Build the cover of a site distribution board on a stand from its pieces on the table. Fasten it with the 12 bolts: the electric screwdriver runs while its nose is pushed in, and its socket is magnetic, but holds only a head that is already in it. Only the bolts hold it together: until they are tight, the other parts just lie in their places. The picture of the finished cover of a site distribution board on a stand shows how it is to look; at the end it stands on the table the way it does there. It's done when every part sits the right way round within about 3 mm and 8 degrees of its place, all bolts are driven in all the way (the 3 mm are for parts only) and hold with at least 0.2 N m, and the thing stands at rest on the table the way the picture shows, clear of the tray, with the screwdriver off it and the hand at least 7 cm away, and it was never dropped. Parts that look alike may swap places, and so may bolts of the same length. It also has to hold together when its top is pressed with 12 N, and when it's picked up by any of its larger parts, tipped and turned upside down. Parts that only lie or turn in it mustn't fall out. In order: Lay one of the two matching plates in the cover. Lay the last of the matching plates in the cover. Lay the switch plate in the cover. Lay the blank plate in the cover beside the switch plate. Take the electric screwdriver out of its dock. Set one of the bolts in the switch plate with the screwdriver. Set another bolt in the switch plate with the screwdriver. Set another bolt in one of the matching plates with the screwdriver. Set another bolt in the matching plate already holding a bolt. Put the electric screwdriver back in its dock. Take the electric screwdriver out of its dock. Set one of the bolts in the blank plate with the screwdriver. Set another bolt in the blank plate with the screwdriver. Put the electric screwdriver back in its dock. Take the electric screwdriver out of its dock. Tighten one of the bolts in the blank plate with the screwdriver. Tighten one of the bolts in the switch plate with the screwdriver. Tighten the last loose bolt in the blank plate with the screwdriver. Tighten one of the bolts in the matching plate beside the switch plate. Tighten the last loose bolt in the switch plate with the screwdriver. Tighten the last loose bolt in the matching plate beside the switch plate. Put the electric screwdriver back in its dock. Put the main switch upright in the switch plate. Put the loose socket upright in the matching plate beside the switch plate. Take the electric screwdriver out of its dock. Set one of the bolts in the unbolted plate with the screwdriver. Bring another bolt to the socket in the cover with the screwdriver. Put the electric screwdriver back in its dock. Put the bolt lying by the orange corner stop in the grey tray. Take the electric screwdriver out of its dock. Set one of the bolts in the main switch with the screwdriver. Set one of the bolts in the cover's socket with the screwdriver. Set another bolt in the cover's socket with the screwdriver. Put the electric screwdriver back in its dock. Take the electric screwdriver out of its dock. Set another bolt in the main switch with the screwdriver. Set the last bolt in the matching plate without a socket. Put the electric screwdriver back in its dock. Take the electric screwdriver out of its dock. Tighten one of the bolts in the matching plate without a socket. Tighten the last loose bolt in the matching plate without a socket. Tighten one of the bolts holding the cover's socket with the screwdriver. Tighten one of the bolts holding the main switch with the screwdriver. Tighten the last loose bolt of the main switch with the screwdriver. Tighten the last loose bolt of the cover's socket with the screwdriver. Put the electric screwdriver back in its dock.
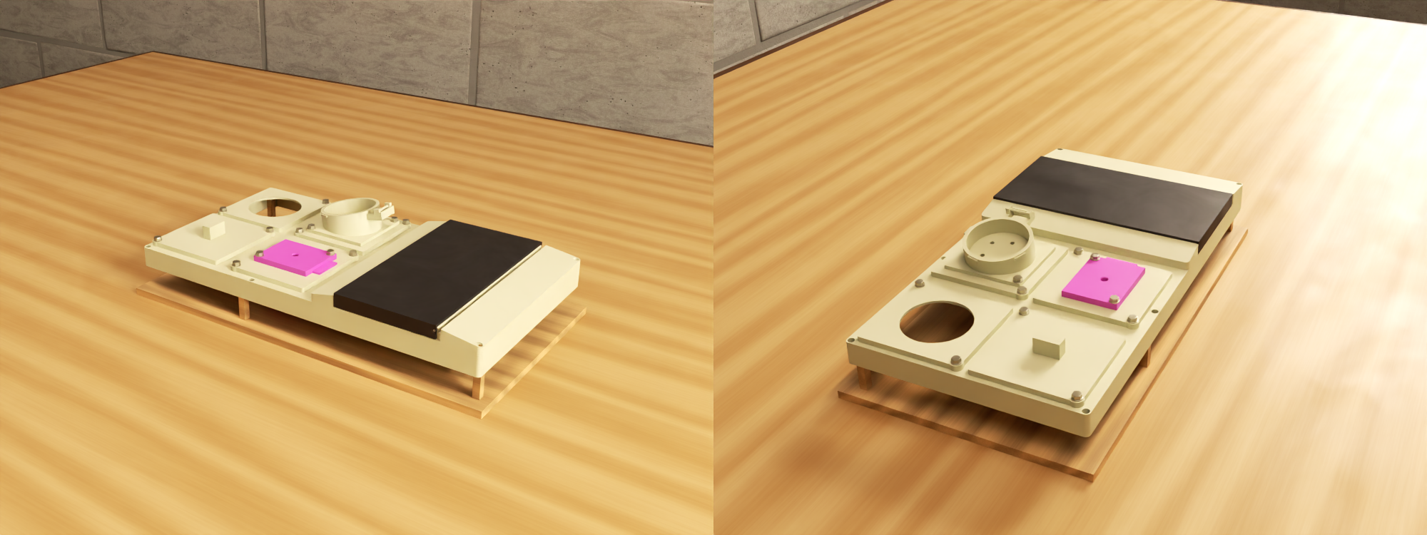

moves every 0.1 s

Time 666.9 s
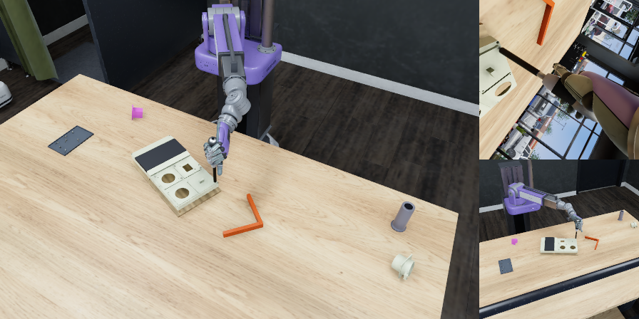C545 R469709457413527459546514412000t565596579i521544585m505535581r489533577l472541574e496688527

hold
hold
R500499501
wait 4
R499500501
R498501500
R497503500
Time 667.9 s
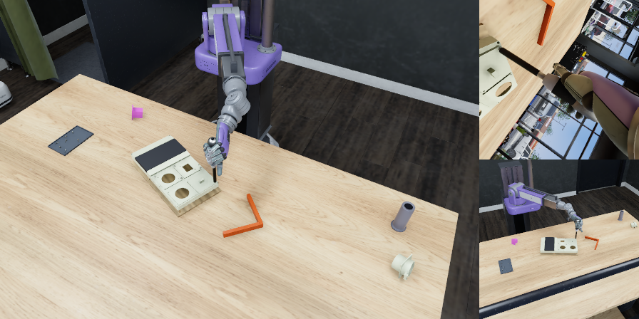C545 R468710457413528459546514412000t565596579i521544585m505535581r489533577l472541574e496688527

R498504500
R498503501
hold
hold
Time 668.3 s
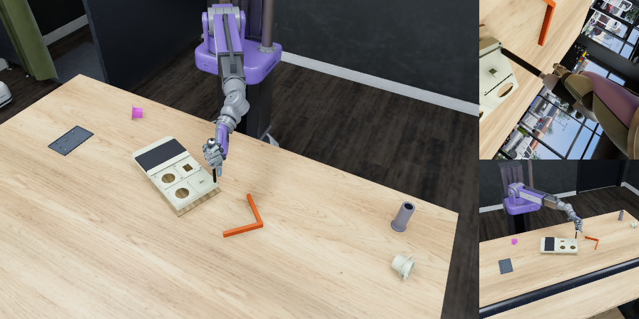C545 R468710457413529459546514412000t565596579i521544585m505535581r489533577l472541574e495689526

hold
hold
hold
hold
